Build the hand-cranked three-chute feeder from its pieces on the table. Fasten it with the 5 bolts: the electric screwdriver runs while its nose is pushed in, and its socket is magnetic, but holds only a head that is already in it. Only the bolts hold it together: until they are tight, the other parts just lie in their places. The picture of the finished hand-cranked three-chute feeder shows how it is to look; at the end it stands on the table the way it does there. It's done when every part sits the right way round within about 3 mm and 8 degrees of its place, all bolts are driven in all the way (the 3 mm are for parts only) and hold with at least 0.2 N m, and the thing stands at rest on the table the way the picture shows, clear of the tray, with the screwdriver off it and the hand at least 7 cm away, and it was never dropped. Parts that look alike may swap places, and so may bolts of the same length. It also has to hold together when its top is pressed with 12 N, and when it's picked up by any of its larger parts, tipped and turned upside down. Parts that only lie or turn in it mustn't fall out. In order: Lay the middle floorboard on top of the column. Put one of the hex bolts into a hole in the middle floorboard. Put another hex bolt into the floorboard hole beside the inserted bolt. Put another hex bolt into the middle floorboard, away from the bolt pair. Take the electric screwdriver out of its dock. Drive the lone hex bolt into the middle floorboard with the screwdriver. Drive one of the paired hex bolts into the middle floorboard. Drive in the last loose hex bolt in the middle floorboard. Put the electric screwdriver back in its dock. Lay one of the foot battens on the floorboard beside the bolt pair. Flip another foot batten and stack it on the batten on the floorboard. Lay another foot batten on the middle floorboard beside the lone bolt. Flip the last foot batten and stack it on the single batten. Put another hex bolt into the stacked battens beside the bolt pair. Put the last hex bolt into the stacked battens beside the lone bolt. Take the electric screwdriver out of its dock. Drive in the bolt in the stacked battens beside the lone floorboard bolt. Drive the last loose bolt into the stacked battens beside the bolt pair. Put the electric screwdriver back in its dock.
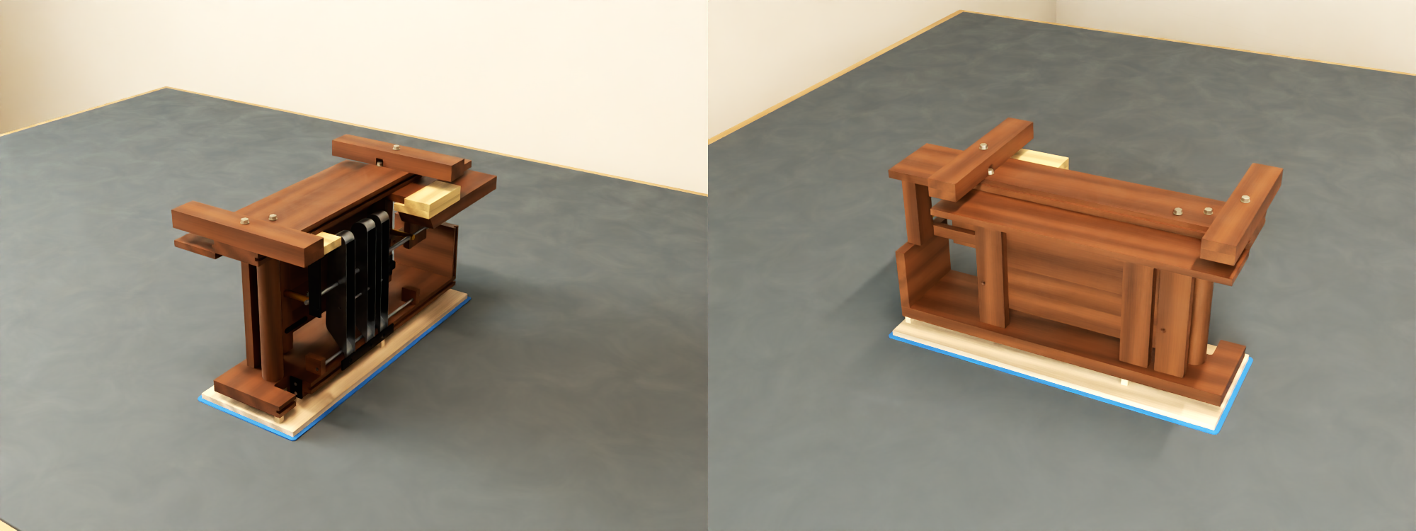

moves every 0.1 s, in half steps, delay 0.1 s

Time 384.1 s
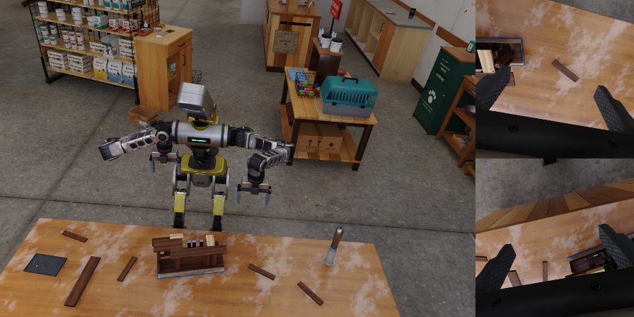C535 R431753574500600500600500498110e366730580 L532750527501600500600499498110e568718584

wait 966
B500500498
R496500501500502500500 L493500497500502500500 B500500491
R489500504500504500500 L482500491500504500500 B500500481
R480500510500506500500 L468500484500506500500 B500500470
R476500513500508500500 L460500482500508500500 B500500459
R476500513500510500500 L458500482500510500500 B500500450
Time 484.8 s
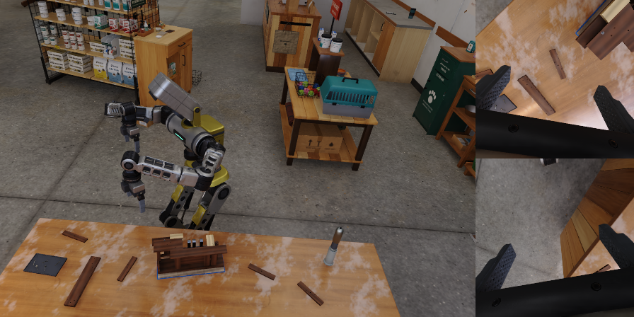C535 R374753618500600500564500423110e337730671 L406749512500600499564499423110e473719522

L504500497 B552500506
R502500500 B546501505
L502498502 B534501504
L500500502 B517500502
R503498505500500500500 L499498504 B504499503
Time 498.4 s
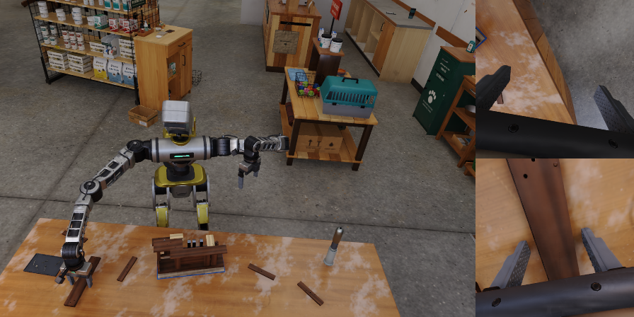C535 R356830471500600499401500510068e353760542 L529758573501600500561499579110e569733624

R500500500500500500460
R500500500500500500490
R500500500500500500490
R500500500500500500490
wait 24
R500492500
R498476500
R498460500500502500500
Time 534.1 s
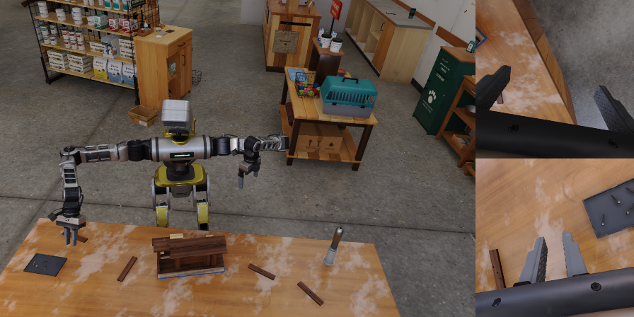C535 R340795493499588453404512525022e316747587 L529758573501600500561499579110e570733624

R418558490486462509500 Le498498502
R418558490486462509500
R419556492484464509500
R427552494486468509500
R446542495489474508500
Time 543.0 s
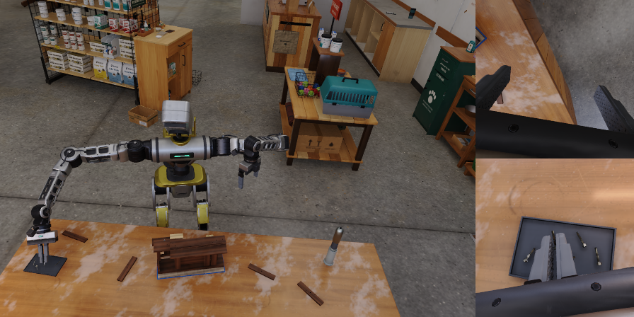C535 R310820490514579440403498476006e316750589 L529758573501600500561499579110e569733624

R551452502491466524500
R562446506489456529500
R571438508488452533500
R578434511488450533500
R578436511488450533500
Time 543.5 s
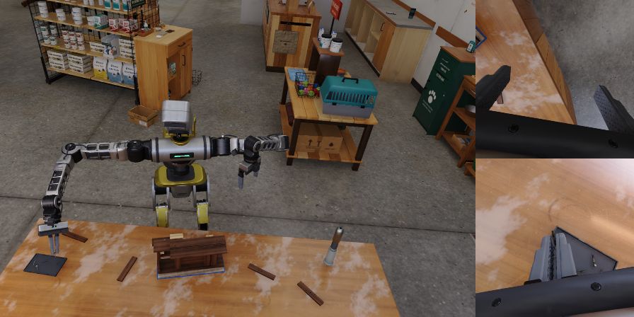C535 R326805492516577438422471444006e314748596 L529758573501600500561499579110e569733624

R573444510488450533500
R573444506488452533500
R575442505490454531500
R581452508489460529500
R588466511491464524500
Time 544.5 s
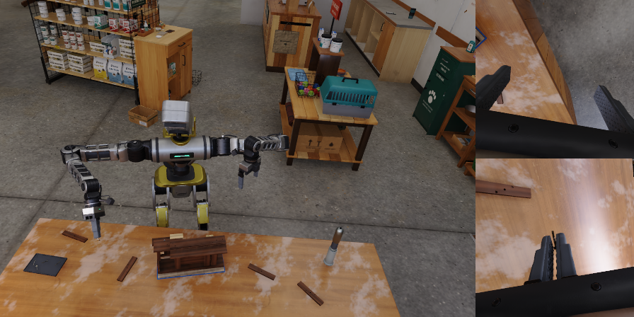C535 R377784498522575437501435424006e316747586 L529758573501600500561499579110e569733624

R607490507493476516500e528494427
R610490508491474518500 Le500500500
R613488512491474518500e546488413
R612490510491476518500 Le500504500
R612490508491476516500e564480412
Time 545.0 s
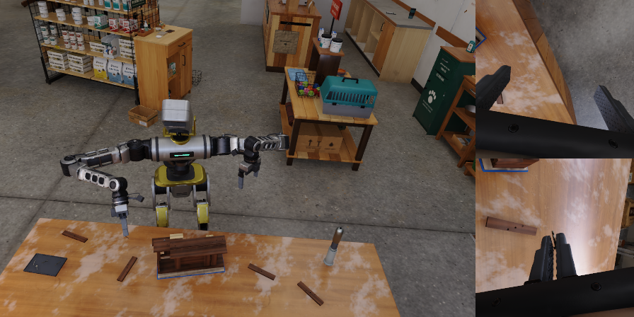C535 R407780500525573437529432433006e327746564 L529758573501600500561499579110e569732625

R610496508491476518500 Le500508498
R611490506491476518500e584476420
R610494510493476518500
R609484513491476516500
R607488515491476516500
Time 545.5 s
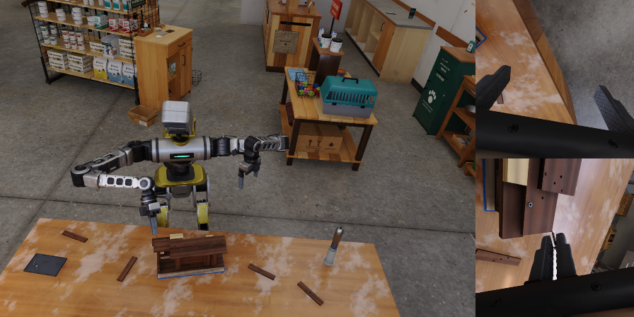C535 R436779503526573437554435447006e350741543 L529758573501600500561499579110e569733624

R606488511491474518500
R600492508490472520500
R593498508486468523500e589476476
R583500508483464528500
R575500509482458532500
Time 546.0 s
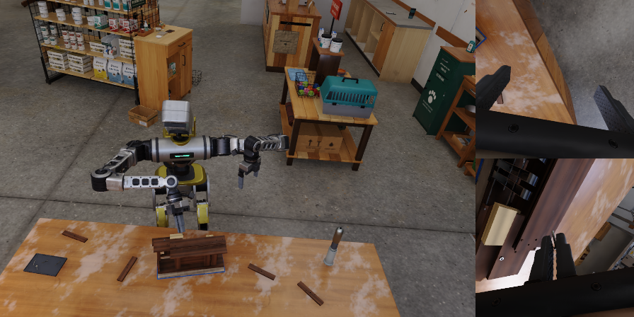C535 R461777505528572437576443469006e371737535 L529758573501600500561499579110e569733624

R571502508480456533500
R571502506480456535500
R571502506480454535500
R569502507480454535500
R569502508480456535500
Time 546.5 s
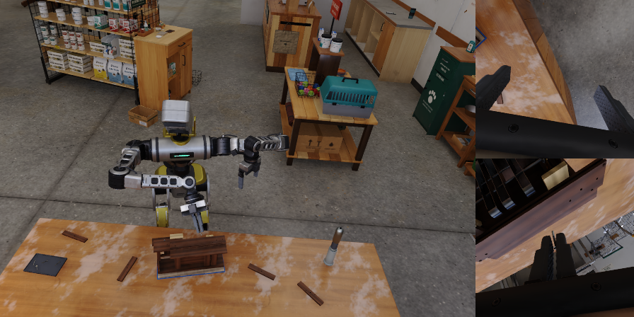C535 R480778507532570436594470514006e390731534 L529758573501600500561499579110e569732624

R567502511480458533500
R555502509483464528500
R540506506488472521500
R523518502492484512500
R512530500
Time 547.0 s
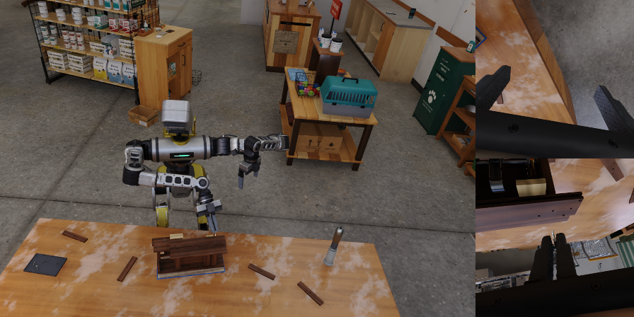C535 R495779509535569437588498547006e404728537 L529758573501600500561499579110e569732624

R504532499500498500500
R498524502
R496514503500500500500
hold
hold
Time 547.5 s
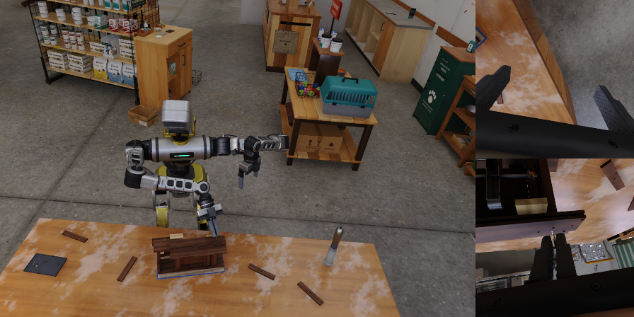C535 R495785509535569436588499548006e406731537 L529758573501600500561499579110e569732624

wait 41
R502500500
R502502500503500495500
R502504502505500493500
R500504500
R500506500502500498500
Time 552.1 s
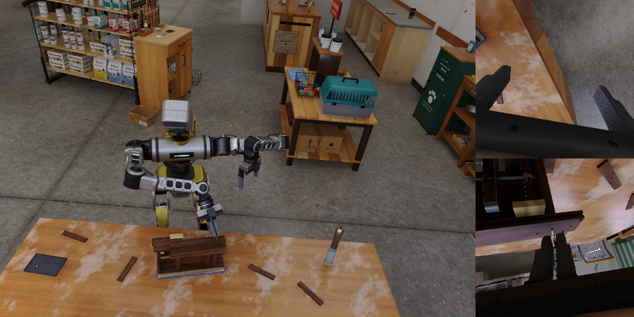C535 R496785509537569438588496548006e405732536 L529758573501600500561499579110e569732624

hold
R500504500
R500504500
R500506502
hold
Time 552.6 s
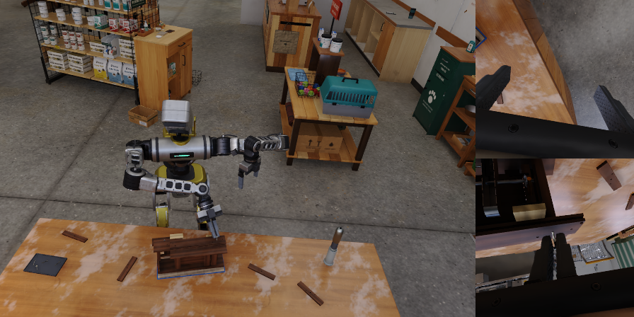C535 R496787509538569438588495548006e405733536 L529758573501600500561499579110e569732624

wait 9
R500502500
R500504502
hold
R502504500
hold
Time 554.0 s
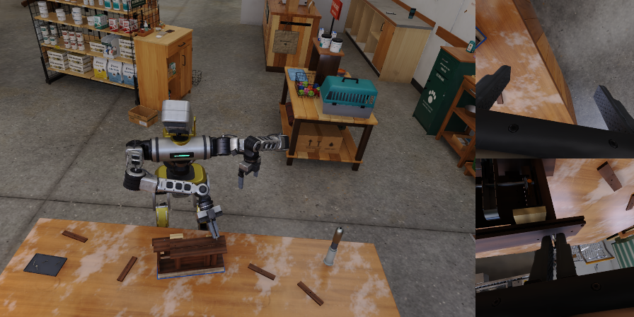C535 R496787509538569438588495548006e405733536 L529758573501600500561499579110e569732624

hold
hold
hold
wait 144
R500500502500500500515
R500500502500500500508
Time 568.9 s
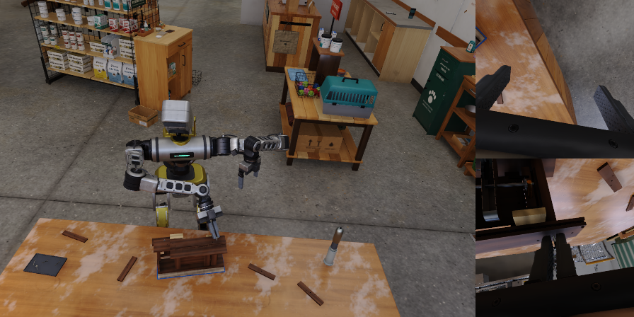C535 R496788509538569438588495548006e405733536 L529758573501600500561499579110e569732624

hold
hold
R498496500
R496486503
R493476507
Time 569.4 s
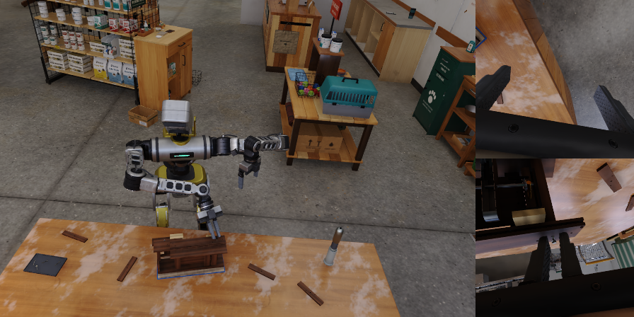C535 R496788510538569438588495548014e405733536 L529758573501600500561499579110e569732624

R490468512
R486470511502504498500
R478482504505510493500
R469494500507518486500
R452498495514530479500
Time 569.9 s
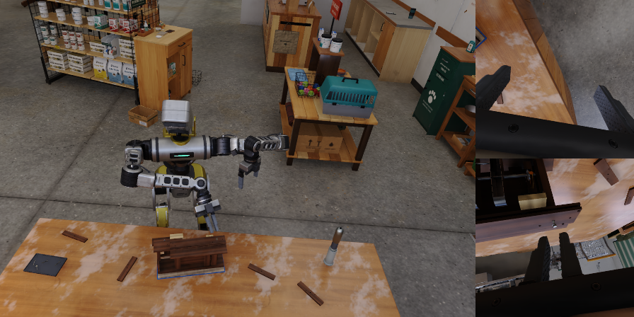C535 R492781512537569438589492545014e402729536 L529758573501600500561499579110e569732624

R437498492519538472500
R429496492520542467500
R424496495522546465500
R422496495522546465500
R421498493522546467500
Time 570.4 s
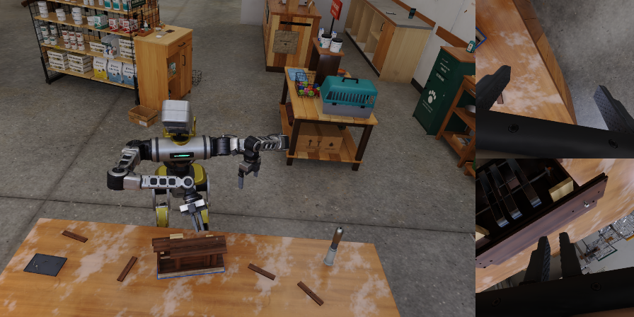C535 R473780510533570437591460504014e382734534 L529758573501600500561499579110e569732624

R421496493522546467500
R419496494520544467500
R415498493519540472500
R411498492516534476500
R402502491512528479500
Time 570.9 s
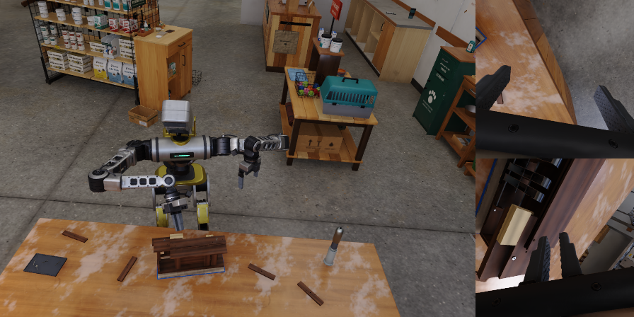C535 R451779509529573438569439461014e360740538 L529758573501600500561499579110e569732624

R396508490509526482500e400514549
R394512491507524484500
R394516491507524484500
R392516491509524484500
R392514491509522484500
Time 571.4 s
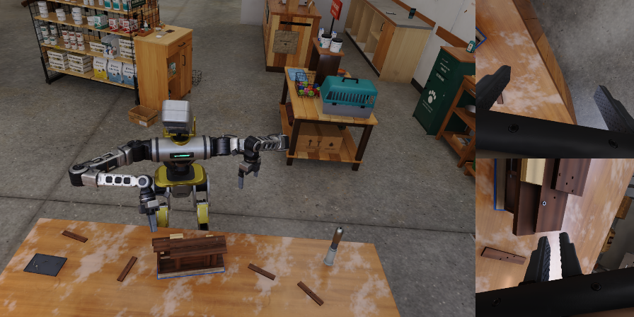C535 R423781506527573437546433442014e334745555 L529758573501600500561499579110e569732624

R394512491507522484500
R394508491507522484508
R390508492509522484500
R388510490509524484500
R387510488507524484500
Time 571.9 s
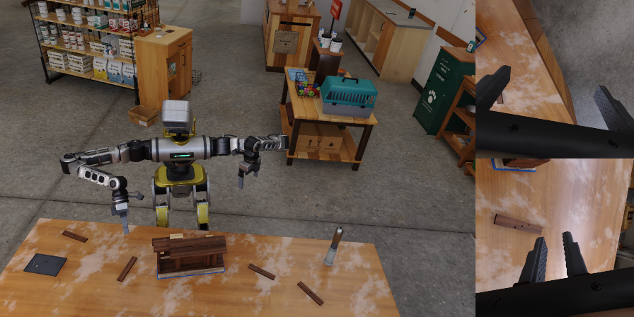C535 R396784504525574437524432431022e320747576 L529758573501600500561499579110e569732624

R390508490507522484500
R389508494509522484500e482504573
R389508496509524484500
R393506495507524486500
R397504494507524486500e496504542
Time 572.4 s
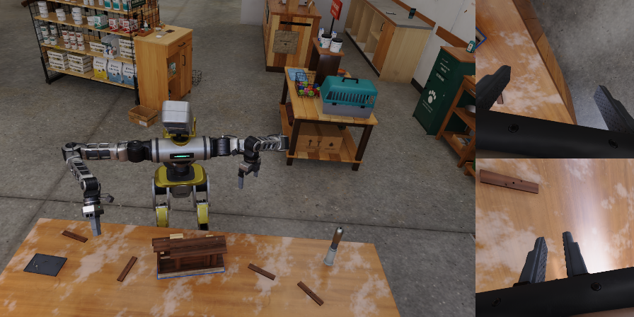C535 R366786502523575438498436423022e314748597 L529758573501600500561499579110e569733624

R396506492507524484500 Le500498502
R396510492509524482500e499504525
R397518494508528480500
R403530495510534478500
R415538495509542474500
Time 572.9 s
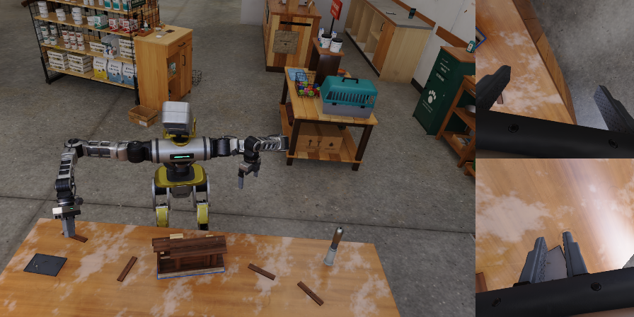C535 R338789500521576438470445422022e313748605 L529758573501600500561499579110e569733624

R424546495510546469500
R425548495510548467500
R423552493512550467500
R421552492512550467500
R421552492510550467500
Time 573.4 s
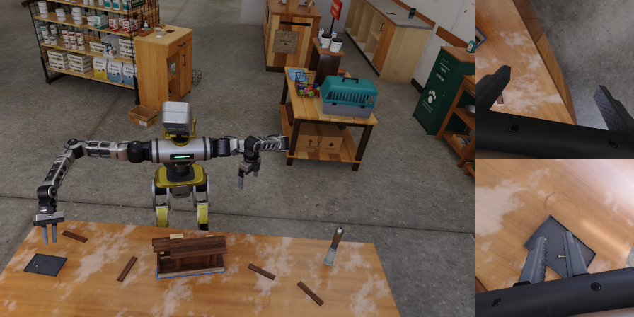C535 R316801499516577438427467441022e313748604 L529758573501600500561499579110e569733624

R421552492510550469500
R427548494511544471500
R446540495507536476500
R464536495505526485500
R482540491503514493500
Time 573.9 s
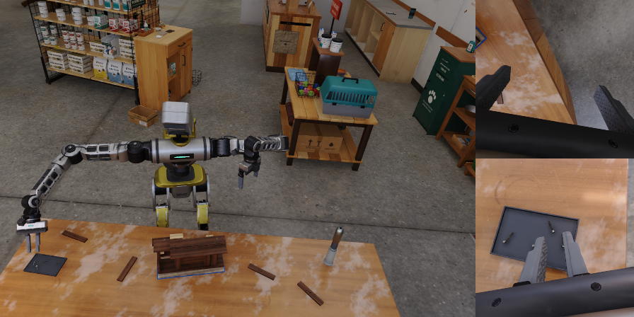C535 R296815496512579439403498478022e315750593 L529758573501600500561499579110e569733624

R494542489502504498500e507500466
R500534490
R499520494
R500510498
R500502500500502500500
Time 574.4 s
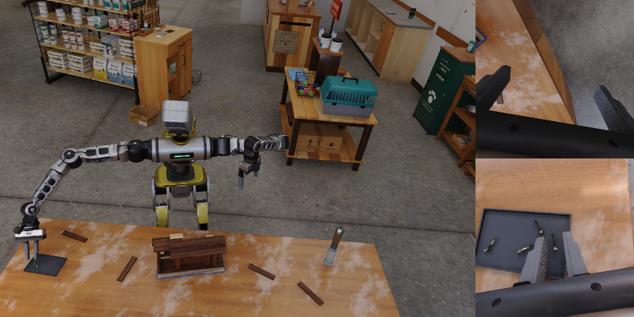C535 R294823494511579440402500481022e316750587 L529758573501600500561499579110e569733624

hold
hold
hold
hold
hold
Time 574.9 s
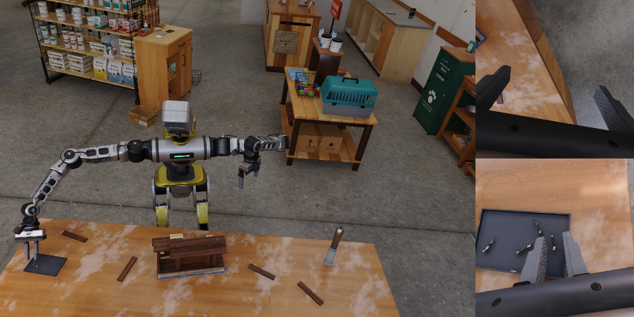C535 R294823494511579440402500482022e316750587 L529758573501600500561499579110e569733624

hold
hold
hold
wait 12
R502502500500500500488
R504508499
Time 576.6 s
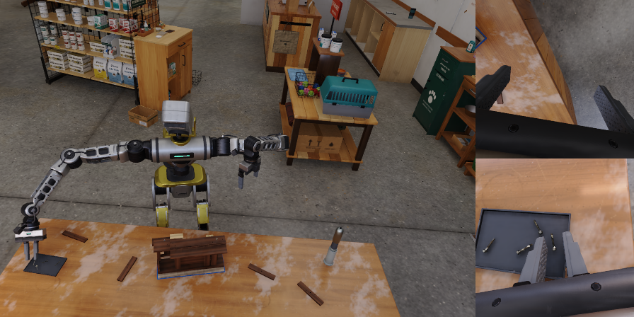C535 R294823494511579440402500482022e316750587 L529758573501600500561499579110e569733624

R506514501500498500500
R506514501
R504512499
R502512500
R498510500
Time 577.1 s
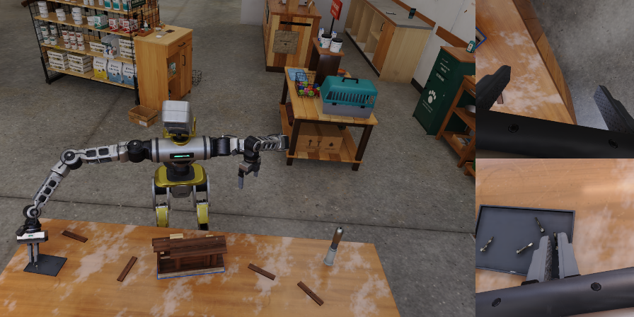C535 R295827494511579440402500481010e316751586 L529758573501600500561499579110e569733624

R498506500
R500504500
hold
hold
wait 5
R500504500500500500490
